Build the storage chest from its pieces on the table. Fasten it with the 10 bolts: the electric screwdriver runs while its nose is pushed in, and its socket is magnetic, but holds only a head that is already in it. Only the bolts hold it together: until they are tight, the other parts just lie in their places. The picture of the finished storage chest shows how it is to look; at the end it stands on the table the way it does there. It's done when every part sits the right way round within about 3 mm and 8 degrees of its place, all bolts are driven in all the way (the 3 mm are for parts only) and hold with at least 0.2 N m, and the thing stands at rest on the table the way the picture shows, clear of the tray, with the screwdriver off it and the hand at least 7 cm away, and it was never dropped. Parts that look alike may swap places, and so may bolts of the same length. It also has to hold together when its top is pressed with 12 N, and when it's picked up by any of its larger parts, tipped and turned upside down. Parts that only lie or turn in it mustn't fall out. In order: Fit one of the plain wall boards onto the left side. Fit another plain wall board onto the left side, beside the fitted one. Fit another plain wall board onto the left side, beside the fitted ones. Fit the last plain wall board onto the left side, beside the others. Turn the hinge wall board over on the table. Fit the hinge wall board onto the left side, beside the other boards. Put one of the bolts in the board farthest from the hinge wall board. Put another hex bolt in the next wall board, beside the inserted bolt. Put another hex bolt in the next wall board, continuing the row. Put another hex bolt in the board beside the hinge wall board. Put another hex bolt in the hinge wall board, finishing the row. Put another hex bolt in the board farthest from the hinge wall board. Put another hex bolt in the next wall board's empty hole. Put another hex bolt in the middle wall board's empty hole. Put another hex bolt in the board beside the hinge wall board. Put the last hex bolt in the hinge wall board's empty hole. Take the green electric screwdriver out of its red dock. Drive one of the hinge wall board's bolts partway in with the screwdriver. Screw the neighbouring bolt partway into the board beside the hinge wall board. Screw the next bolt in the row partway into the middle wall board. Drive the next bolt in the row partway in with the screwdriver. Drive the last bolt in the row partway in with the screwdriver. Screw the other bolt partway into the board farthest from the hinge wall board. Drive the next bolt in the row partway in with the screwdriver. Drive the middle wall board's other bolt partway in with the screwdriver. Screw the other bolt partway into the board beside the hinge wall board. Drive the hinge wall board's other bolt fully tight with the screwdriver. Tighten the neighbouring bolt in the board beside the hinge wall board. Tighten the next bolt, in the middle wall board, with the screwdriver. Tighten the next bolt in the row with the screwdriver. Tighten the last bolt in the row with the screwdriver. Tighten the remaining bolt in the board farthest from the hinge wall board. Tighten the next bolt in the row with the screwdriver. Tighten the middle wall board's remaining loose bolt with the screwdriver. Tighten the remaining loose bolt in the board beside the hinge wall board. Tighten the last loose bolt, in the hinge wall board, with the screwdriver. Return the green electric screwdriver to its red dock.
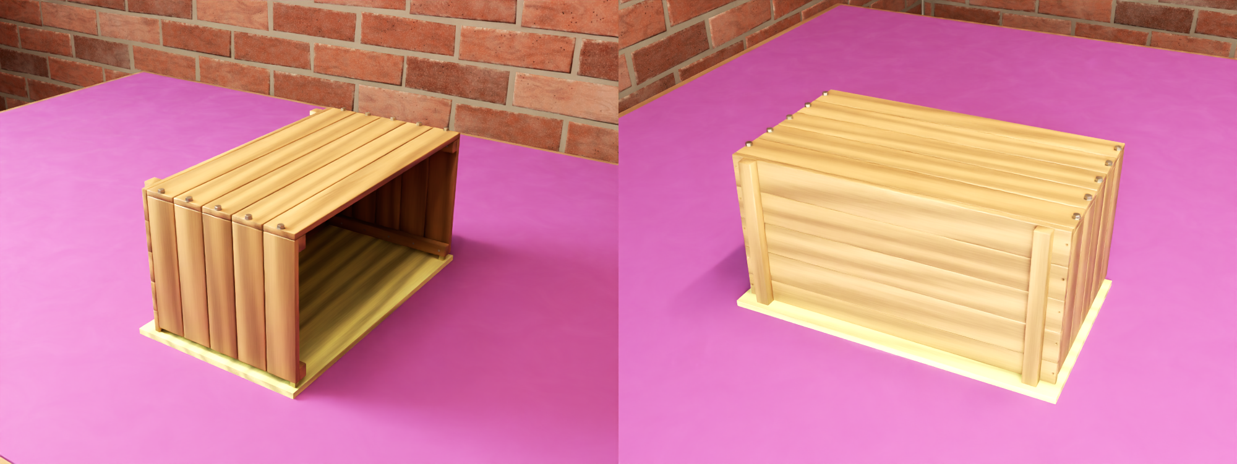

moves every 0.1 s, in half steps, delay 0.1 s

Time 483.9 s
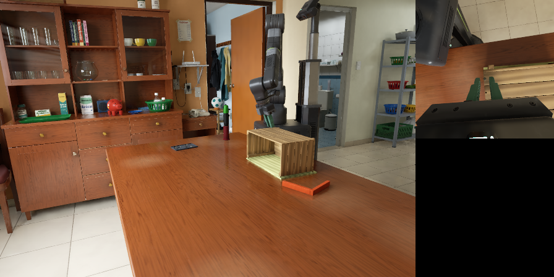C513 R587575607533594512534500406020e597441642

hold
hold
hold
hold
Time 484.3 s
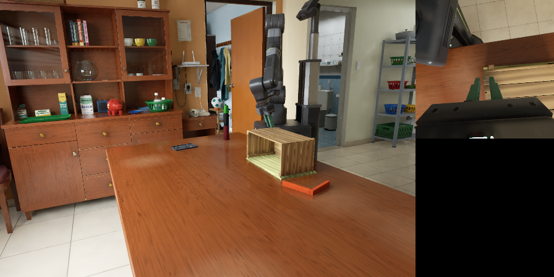C513 R587575607533594512534500406020e597441642

hold
hold
hold
hold
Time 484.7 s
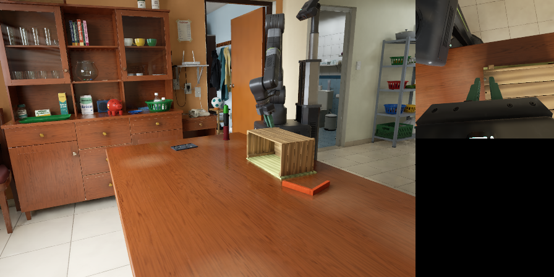C513 R587575607533594512534500406020e597441642

hold
hold
hold
hold
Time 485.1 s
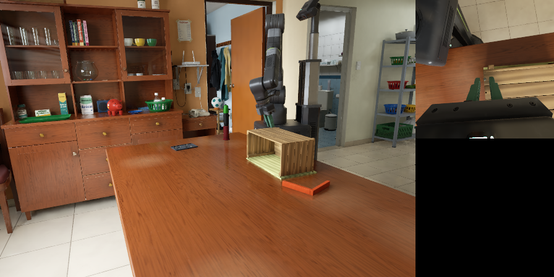C513 R587575607533594512534500406020e597441642

hold
hold
hold
hold
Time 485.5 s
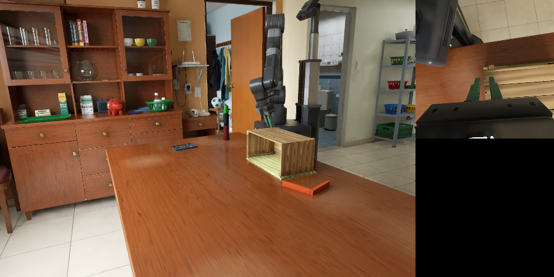C513 R587575607533594512534500406020e597441642

hold
hold
hold
hold
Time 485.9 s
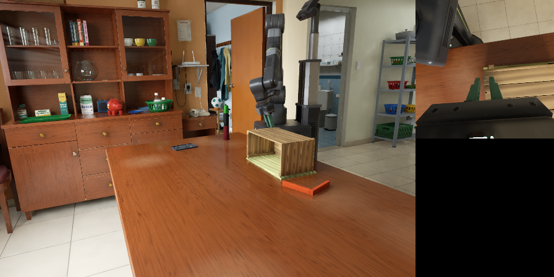C513 R587575607533594512534500406020e597441642

hold
hold
hold
hold
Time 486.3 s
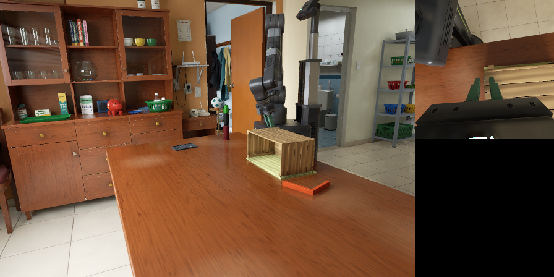C513 R587575607533594512534500406020e597441642

hold
hold
hold
hold
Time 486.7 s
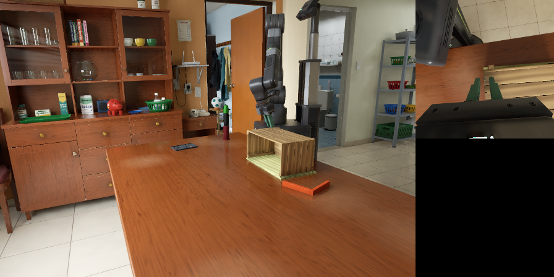C513 R587575607533594512534500406020e597441642

hold
hold
hold
hold
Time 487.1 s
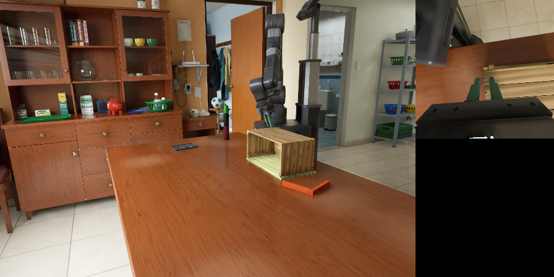C513 R587575607533594512534500406020e597441642

hold
hold
hold
hold
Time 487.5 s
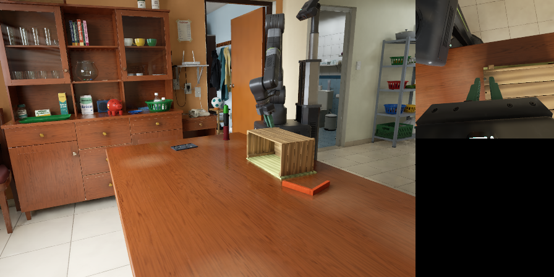C513 R587575607533594512534500406020e597441642

hold
hold
hold
hold
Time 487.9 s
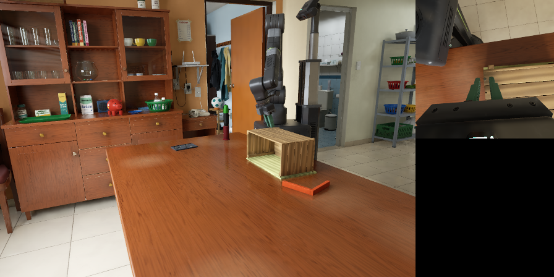C513 R587575607533594512534500406020e597441642

hold
hold
hold
hold
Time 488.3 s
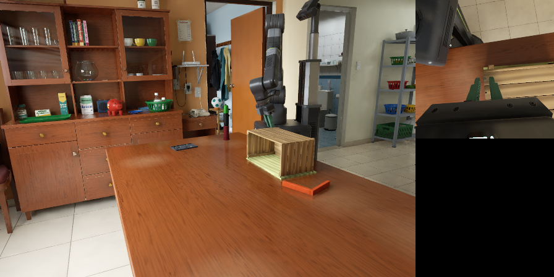C513 R587575607533594512534500406020e597441642

hold
hold
hold
hold
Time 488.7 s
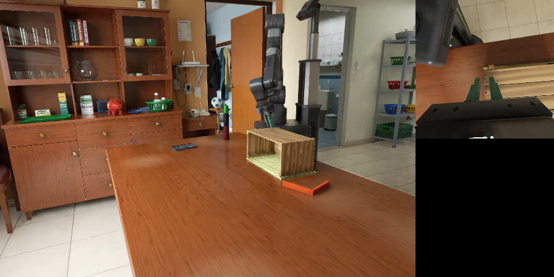C513 R587575607533594512534500406020e597441642

hold
hold
hold
hold
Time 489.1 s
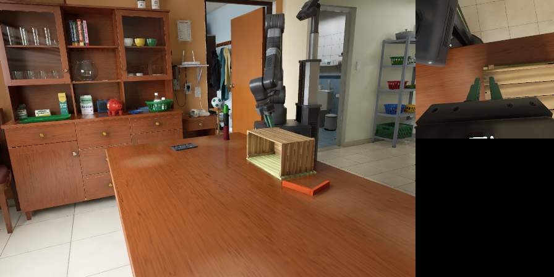C513 R587575607533594512534500406020e597441642

hold
hold
hold
hold
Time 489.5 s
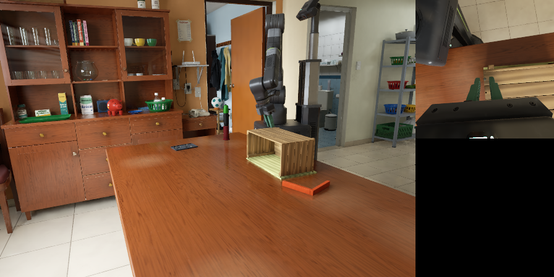C513 R587575607533594512534500406020e597441642

hold
hold
hold
hold
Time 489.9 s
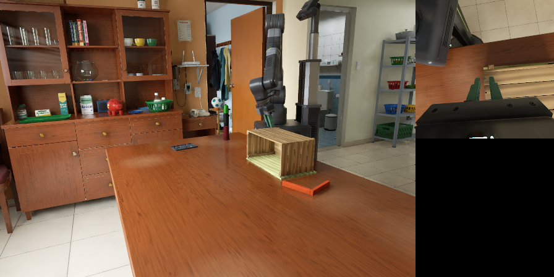C513 R587575607533594512534500406020e597441642

hold
hold
hold
hold
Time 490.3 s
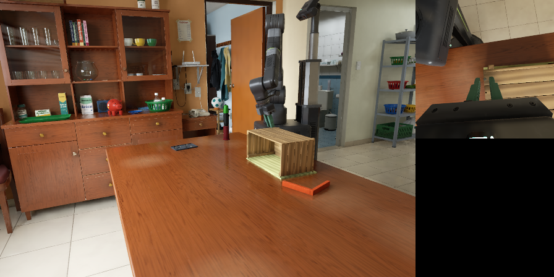C513 R587575607533594512534500406020e597441642

hold
hold
hold
R500498500
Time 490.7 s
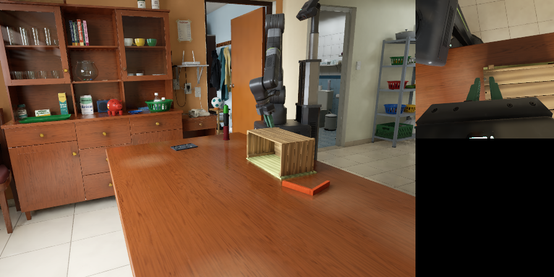C513 R587575607533594512534500406020e597441642

R500492500
R500484503
R496470504
R486458506503502503500
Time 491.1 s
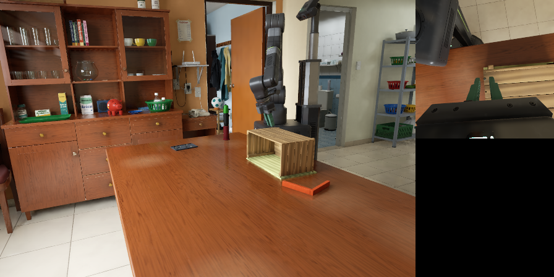C513 R587571607533594512534500406020e598440645

R466462511507508510500
R443474517513514516500
R419494521517520523500
R402510524520524528500
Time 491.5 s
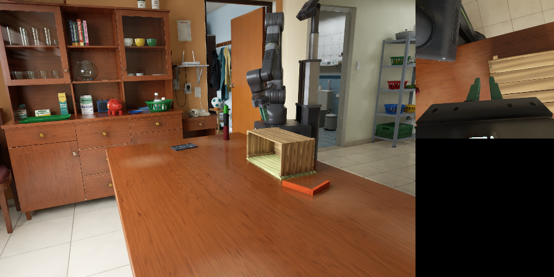C513 R572566611522596519521514403020e597438649

R398518531521526530500
R397518536521526532500
R395514537520524534500
R397512538518524535500
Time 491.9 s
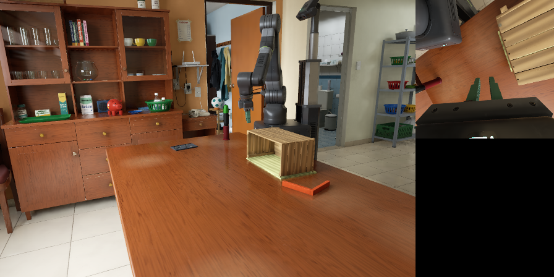C513 R552569617506595530499530405020e589442643

R397510541517524537500
R395510543517522537500
R394510541517522537500
R395512543514522537500
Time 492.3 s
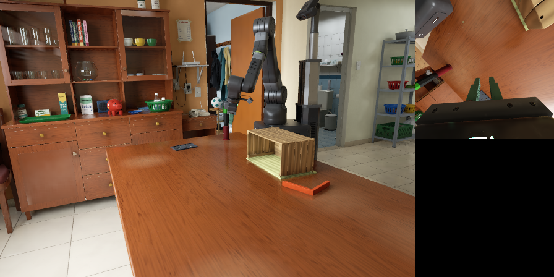C513 R529571626488590542473538412020e579447639

R400512544514520537500
R403512547513518538500
R404516546511516540500
R405520547510514538500
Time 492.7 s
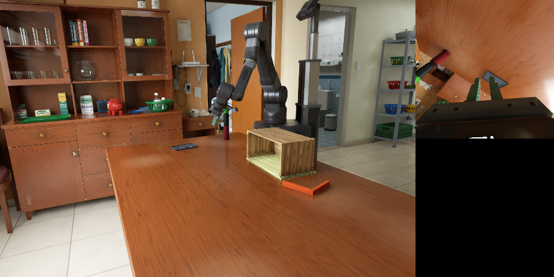C513 R507574636472580554450536421020e567454636

R408526547509512537500
R410532546507512535500
R415540546504510535500
R420546547503506534500
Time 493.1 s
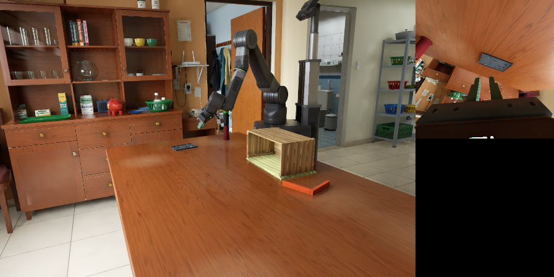C513 R487581645458567561435525428020e552464634

R428556547502504533500
R436566547499502530500
R446572545494500525500
R455572543493498521500
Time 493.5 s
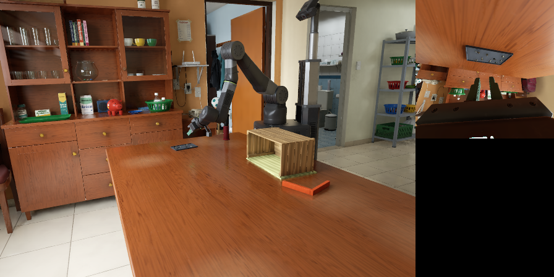C513 R472595655446557562429509430020e536478637

R469568531493498516500
R482560521493498510500
R493542513
R499524510499500501500
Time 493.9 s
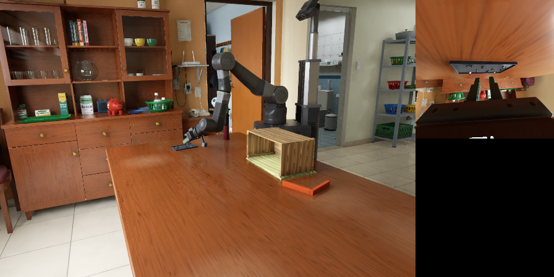C513 R467607661441555560429501429020e526489640

hold
R501502501
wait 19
R501500501500500500492
R504502501
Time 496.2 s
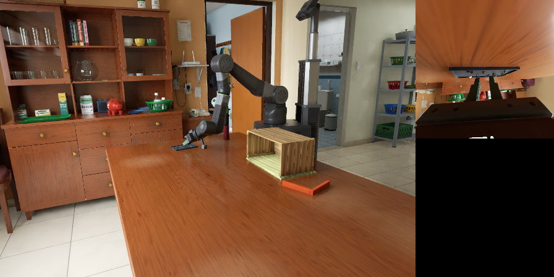C513 R467609661441555560429500430020e525491640

R504504501
R504506501
R504508501
R503510500
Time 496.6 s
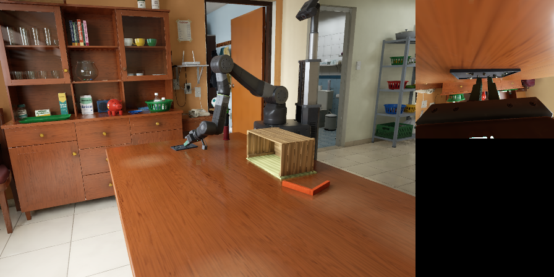C513 R467610661441555560429501430012e525492640

R501510501
R501510501
hold
hold
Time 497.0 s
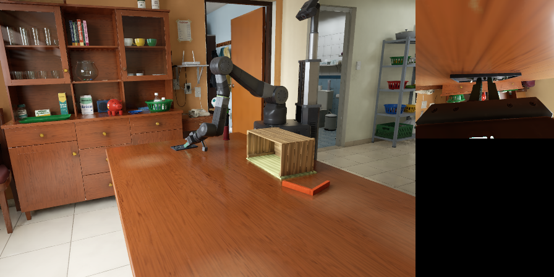C513 R468612661441555560429501430012e524494640

R501502501500500500488
hold
hold
hold
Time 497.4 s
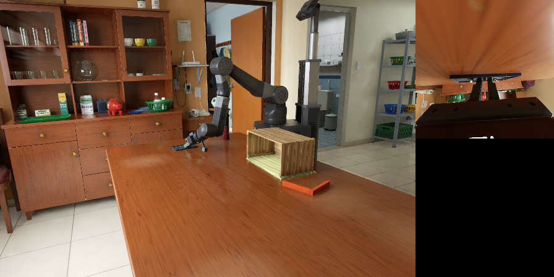C513 R467612661441554560429500430006e524494639

R503502503
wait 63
R503500503
R503494503
R504484501
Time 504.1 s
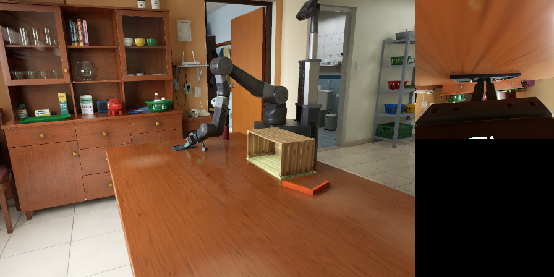C513 R468612661441555560429501429006e524493640

R506462494501500499500
R510444487504500493500
R523430480507502487500
R537424472508502483500
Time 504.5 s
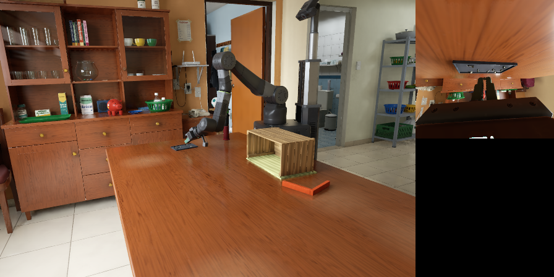C513 R470601658444556561429506430006e531484638

R548424463507500476500
R556428460506498472500
R568438460503496469500
R576446460498496467500
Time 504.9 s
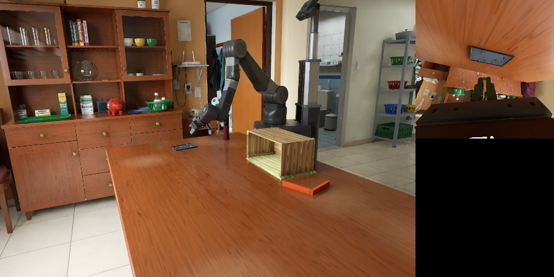C513 R482586649455564563434523429006e546469634

R583456456496494465500
R586464453494490463500
R588472454493488462500
R590476454490486462500
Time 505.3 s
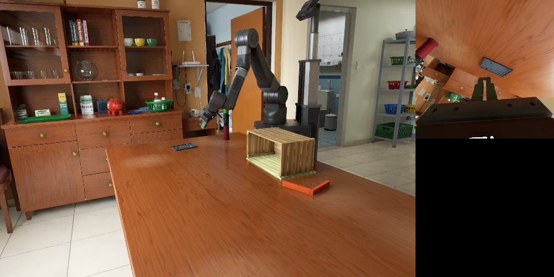C513 R501578639469576557447536423006e562458634

R595482453489484463500
R597486453487482462500
R597488453487482462500
R599488454486480463500
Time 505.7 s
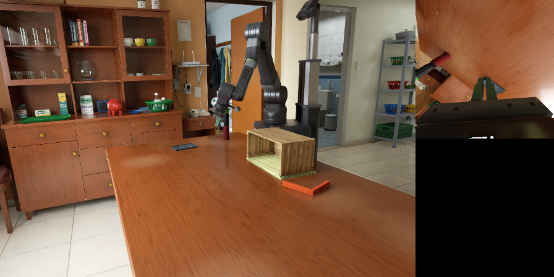C513 R524574627487588545473540413006e574450636

R599488457483480463500
R597486462482478465500
R595486462482476465500
R596486460482476465500
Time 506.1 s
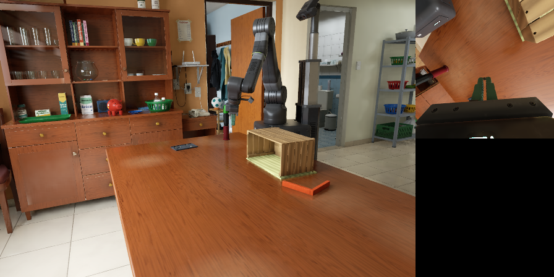C513 R546571617504595532499532405006e584445640

R597486459480476466500
R599484460479476468500
R600482464477476469500
R597484467477478469500
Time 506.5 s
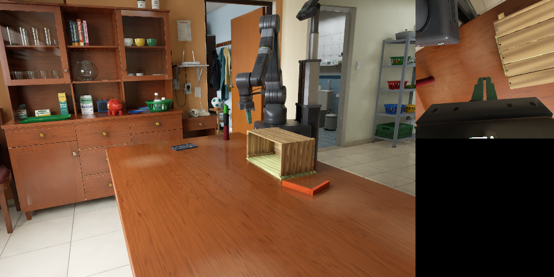C513 R567568609522596519523514404006e592441644

R582490471480480475500
R561500479483484480500
R538512487489490486500
R518520496496496493500
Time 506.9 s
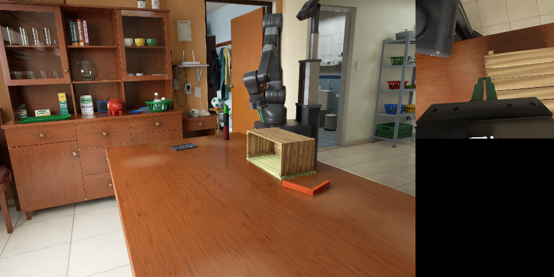C513 R579568604532594512533501406006e595440644

R506518500
R503512503
R500506503
hold
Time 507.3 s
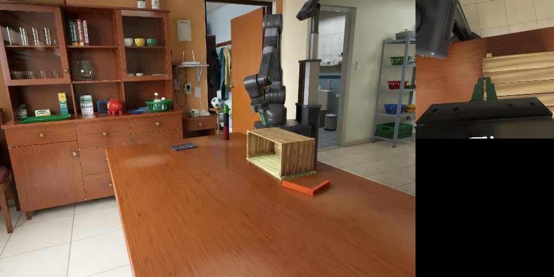C513 R580571604533594512534500406006e594442642

hold
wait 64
R500500503
R500504503
R500508503
